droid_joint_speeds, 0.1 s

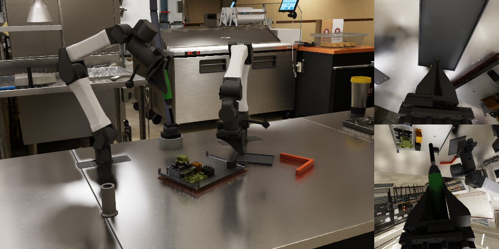R joints 46 -27 96 63 85 -1, 228 -101 1050, 45 61 -66, -77 63 6, 30. L joints 40 -7 134 54 90 -92, 254 192 783, -1 0 -100, 74 -67 -1, 1. Camera 1538 -589 1307, -89 38 -26, 40 92 -2

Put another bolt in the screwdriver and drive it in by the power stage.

[0.00, 0.00, 0.00, 0.00, 0.00, 0.00, 0.73, -0.01, -0.02, -0.12, 0.16, -0.06, 0.08, 1.00]
